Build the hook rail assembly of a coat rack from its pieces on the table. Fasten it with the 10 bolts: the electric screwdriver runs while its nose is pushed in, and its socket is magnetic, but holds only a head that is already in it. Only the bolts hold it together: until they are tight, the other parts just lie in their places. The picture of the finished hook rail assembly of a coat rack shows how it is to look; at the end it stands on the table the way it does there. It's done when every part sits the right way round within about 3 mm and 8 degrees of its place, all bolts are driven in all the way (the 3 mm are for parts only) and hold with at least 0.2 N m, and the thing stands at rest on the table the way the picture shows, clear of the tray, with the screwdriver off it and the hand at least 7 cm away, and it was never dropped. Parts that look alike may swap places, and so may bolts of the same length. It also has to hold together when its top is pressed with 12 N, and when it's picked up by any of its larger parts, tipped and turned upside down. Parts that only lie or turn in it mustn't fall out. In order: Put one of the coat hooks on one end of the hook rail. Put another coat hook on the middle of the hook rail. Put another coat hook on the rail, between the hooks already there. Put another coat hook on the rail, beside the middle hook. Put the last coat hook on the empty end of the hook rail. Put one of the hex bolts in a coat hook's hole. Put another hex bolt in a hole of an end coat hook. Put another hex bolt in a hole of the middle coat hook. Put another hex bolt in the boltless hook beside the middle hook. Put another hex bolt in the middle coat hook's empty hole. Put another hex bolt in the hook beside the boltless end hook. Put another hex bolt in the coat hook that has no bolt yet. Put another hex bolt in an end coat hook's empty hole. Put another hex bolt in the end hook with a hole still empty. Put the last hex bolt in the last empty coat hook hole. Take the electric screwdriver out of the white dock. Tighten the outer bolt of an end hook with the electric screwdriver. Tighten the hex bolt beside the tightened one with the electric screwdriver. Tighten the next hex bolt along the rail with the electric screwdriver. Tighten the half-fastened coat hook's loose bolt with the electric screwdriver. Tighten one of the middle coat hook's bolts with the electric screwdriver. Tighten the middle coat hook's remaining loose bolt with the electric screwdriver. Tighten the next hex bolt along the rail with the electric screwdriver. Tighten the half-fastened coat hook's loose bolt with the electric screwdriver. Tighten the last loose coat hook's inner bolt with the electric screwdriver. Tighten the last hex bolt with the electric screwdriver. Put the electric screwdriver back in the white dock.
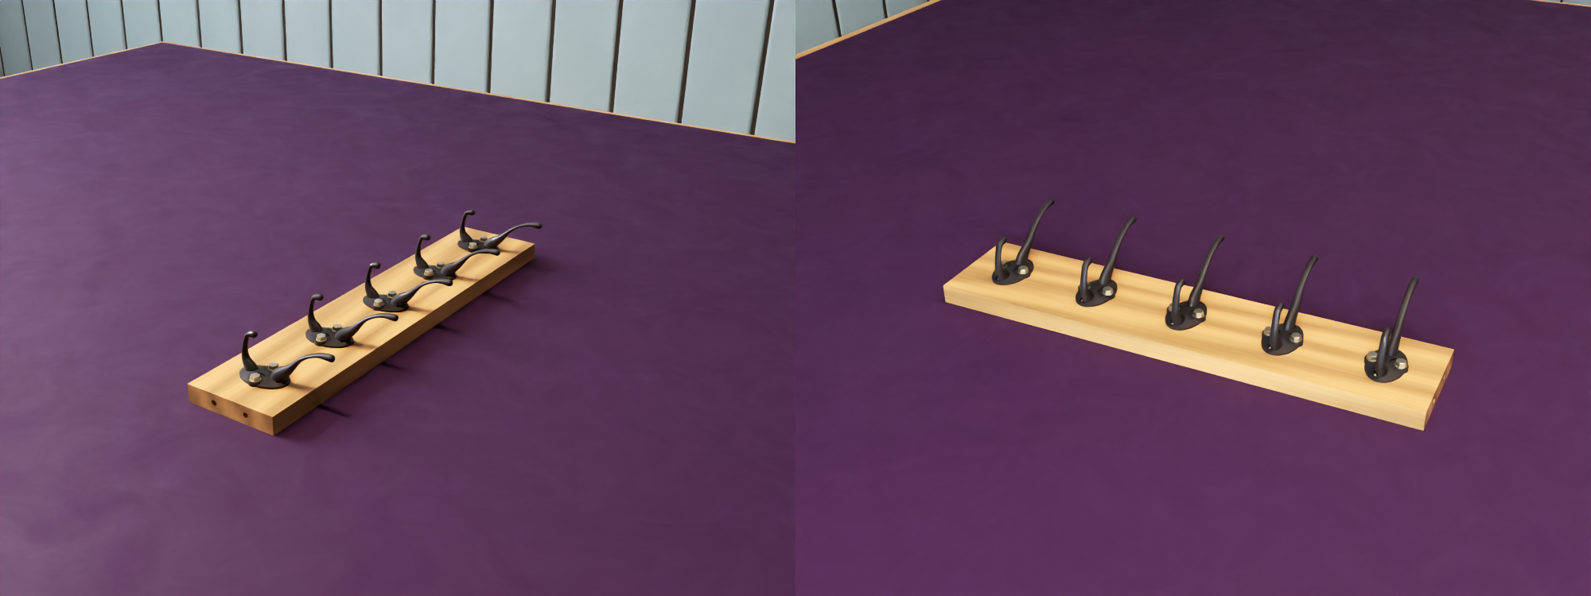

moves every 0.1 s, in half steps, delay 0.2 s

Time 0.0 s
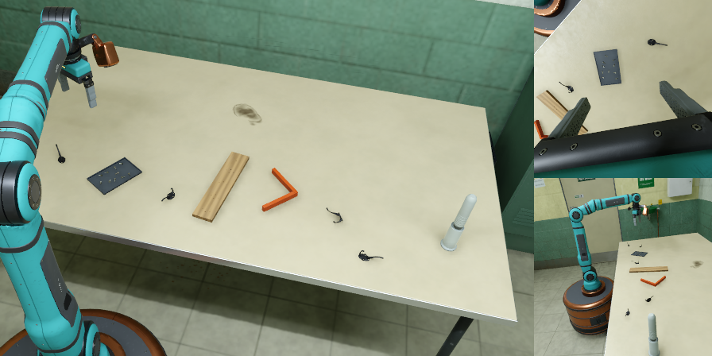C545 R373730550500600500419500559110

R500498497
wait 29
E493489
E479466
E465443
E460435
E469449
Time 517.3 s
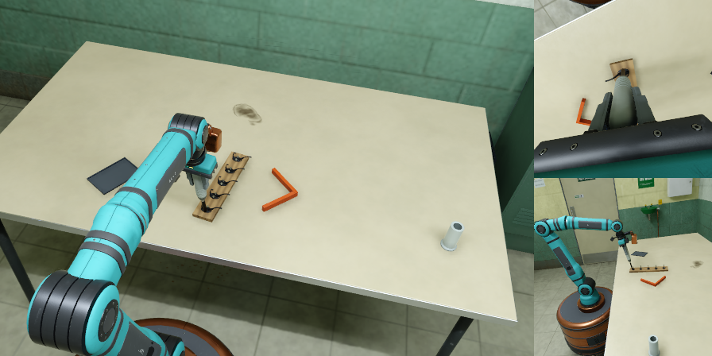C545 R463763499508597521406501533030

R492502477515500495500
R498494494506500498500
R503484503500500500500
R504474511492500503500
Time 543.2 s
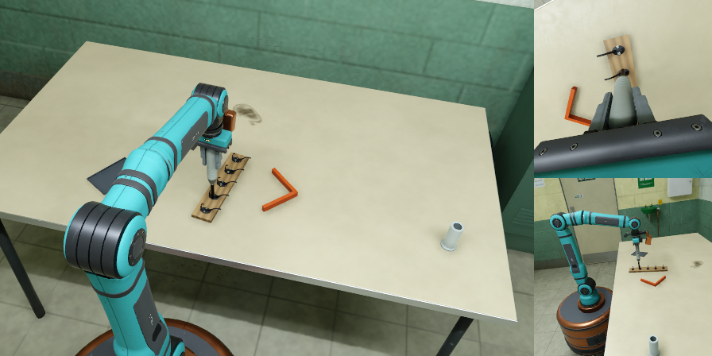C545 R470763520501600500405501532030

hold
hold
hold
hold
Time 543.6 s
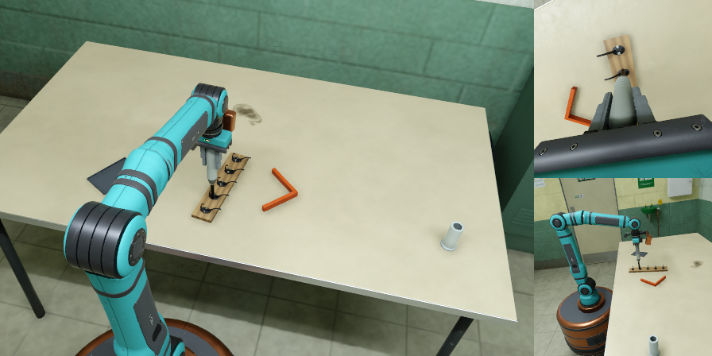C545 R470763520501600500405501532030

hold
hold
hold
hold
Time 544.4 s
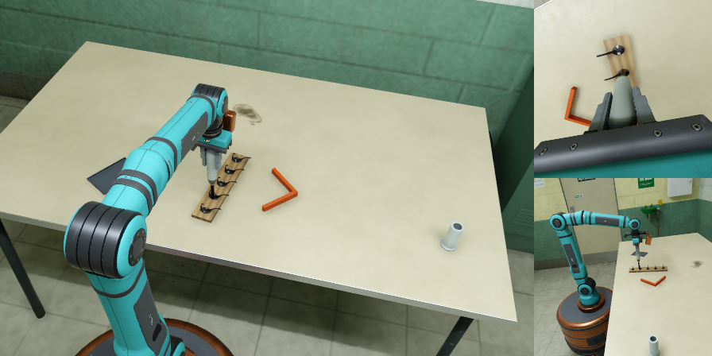C545 R470763520501600500405501532030

hold
hold
hold
hold
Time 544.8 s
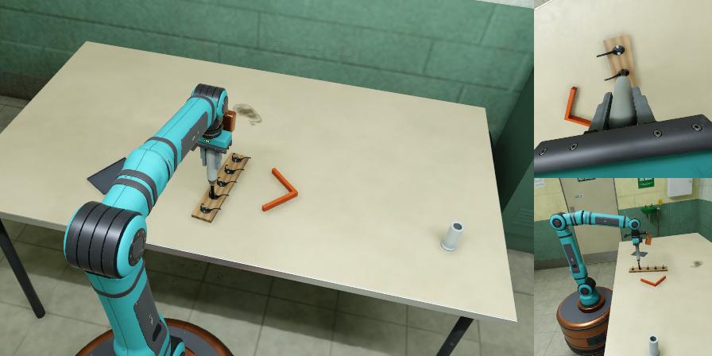C545 R470764520501600500405501532030

hold
hold
R499508498500502500500
hold
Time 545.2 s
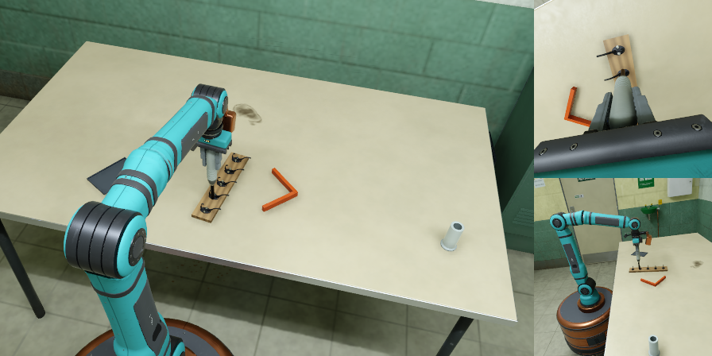C545 R470764520501600500405501532030

hold
hold
hold
hold
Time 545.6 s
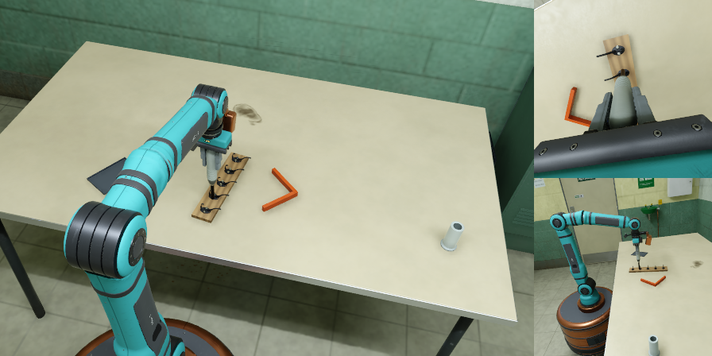C545 R470764520501600500406501533030

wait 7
R499504498
R499500498
R499496498
R499494498
hold
hold
R499504498
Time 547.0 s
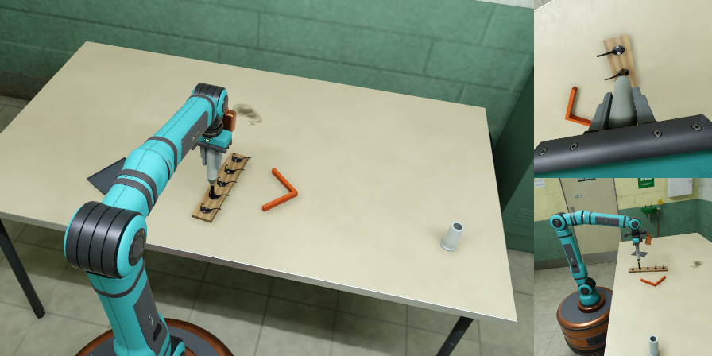C545 R470763520501600500406501533030

R499506498
R499510498
R499510498
R499510498
hold
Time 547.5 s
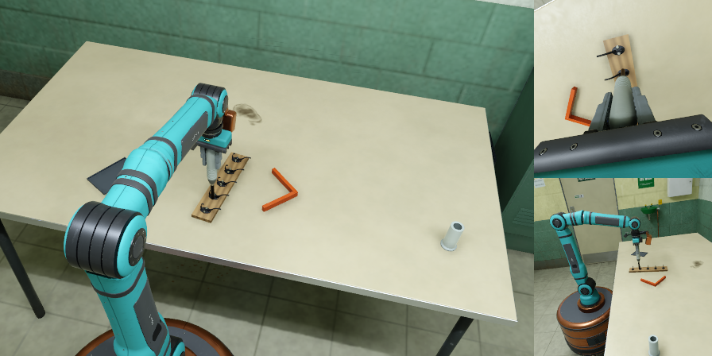C545 R470763520501600500406501533030

R499508498
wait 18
R499506498
R499498498
R497494497502500499500
R495492491506500498500
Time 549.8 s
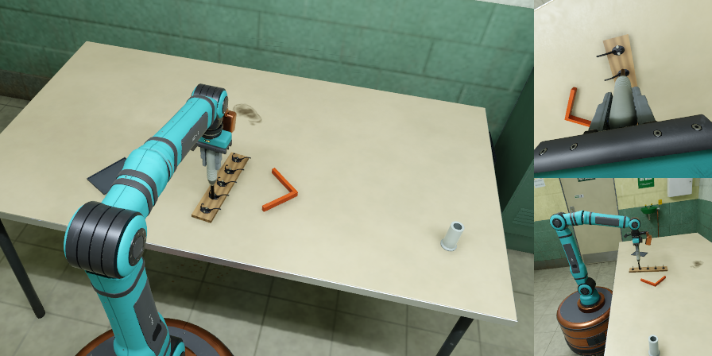C545 R470764520501600500406501533030

R491496482513500495500
R489498470523500492500
R485500459532500489500
R482504449538500486500
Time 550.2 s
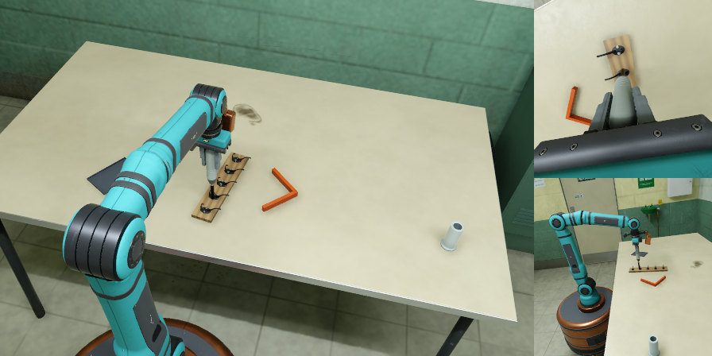C545 R470763519502600502406501533030

R480506444541500485500
R480508444540500486500
R480508452534500488500
R488506466523500492500
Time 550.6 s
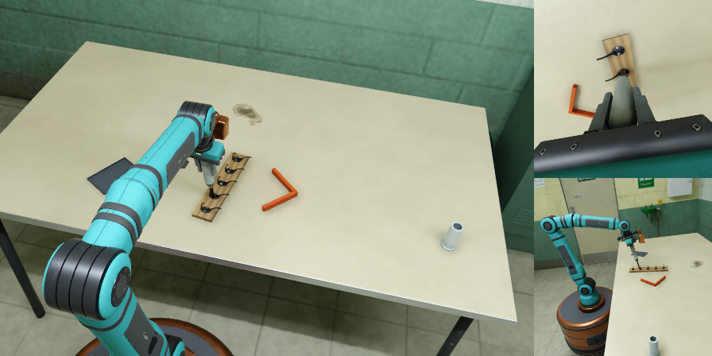C545 R467764513509597522406501533030

R493498481513500495500
R498490494504498501500
R501480504498500501500
R504472511491500503500
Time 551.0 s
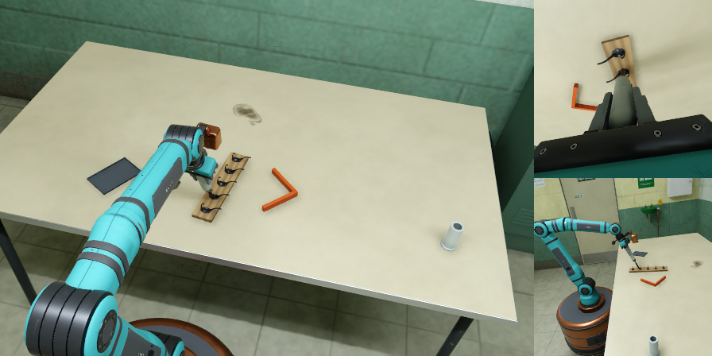C545 R465765507515592537406502534030

R507466521481500507500
R511462530474500509500
R514460538468500512500
R516458543466500512500
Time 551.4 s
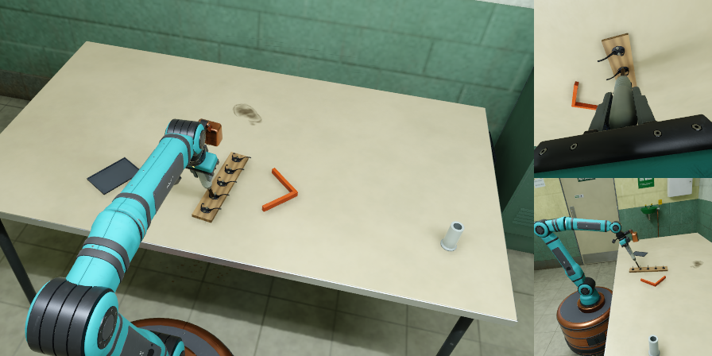C545 R466762508513593533406501533030

R519462546466500512500
R518472549468500511500
R517482547472500510500
R516490543477500508500
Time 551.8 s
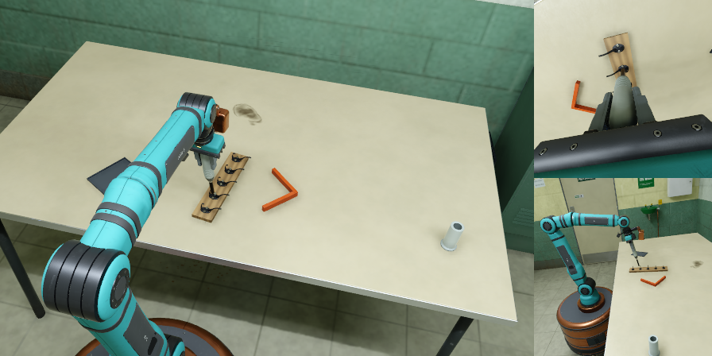C545 R468756515507598516406501533030

R512494534483500506500
R508500523
R505502513494500502500
hold
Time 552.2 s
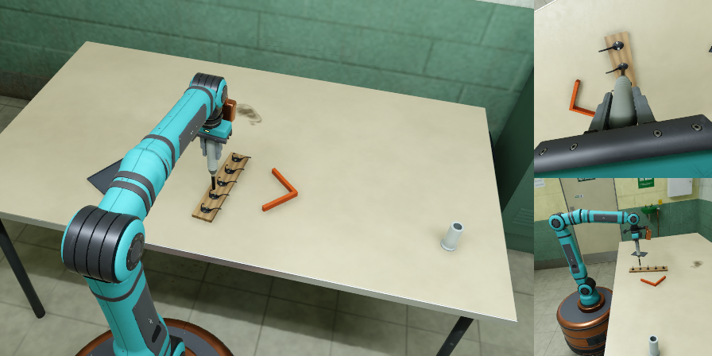C545 R471754522502600502406501533030

hold
hold
hold
hold
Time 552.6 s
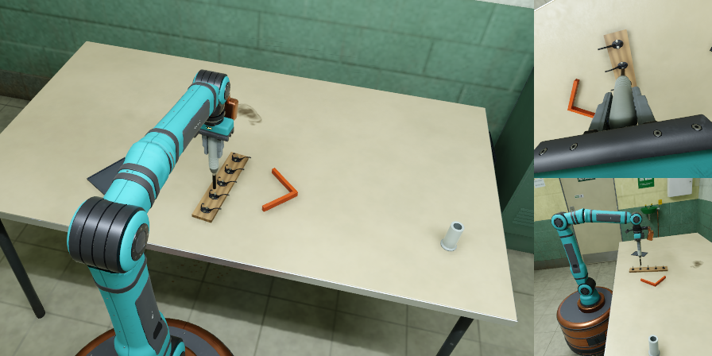C545 R471755524501600500406501533030

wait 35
R499498498
R502504499
R502512499
R502518499
R502522499
R501520497
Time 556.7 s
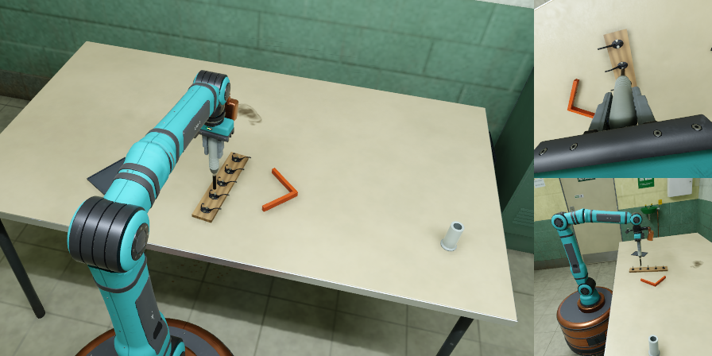C545 R472756524501600500406501533030

R499518498
R497514499
R498512501
R498510501
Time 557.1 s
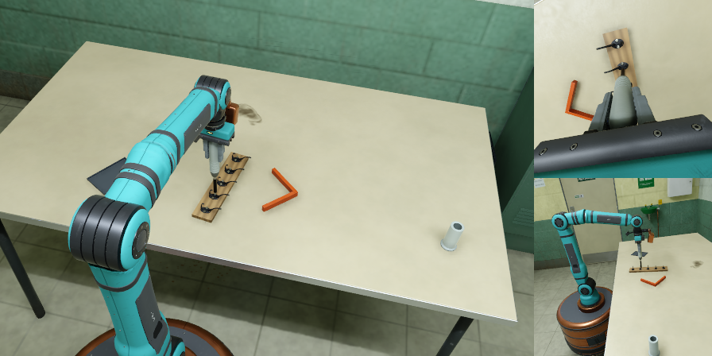C545 R472760524501600500406501533030

R500510500
R500514500
R499514498
R499514498
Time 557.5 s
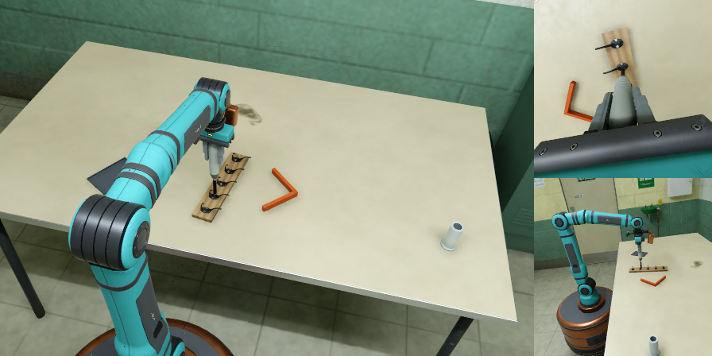C545 R472762524501600500406501533030

R499514498
R499512498
R499514498
hold
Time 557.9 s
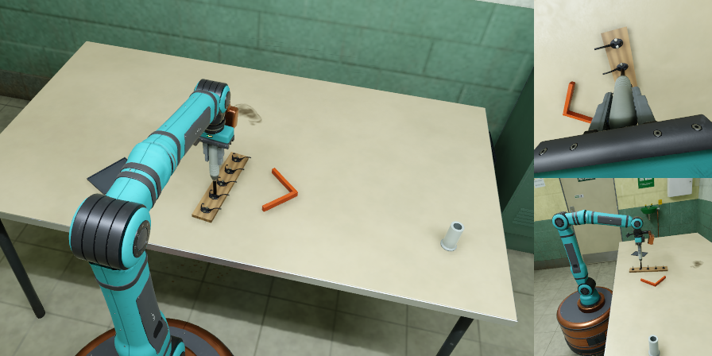C545 R472763524501600500406501533030

R499514498
hold
hold
hold
